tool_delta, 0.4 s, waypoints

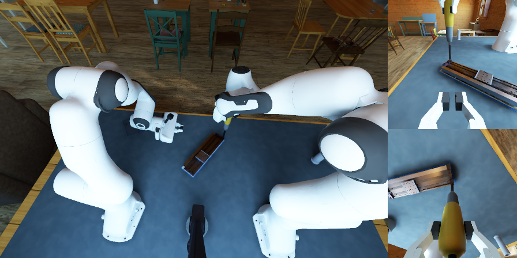R 182 664 564, 0 100 0, 80 0 60, 34. L -76 784 574, 98 15 -9, -9 0 -100, 9. Camera 904, 0 81 59, 100 0 0

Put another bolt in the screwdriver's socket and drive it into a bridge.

R500500506500500500466 L490484433500484504501
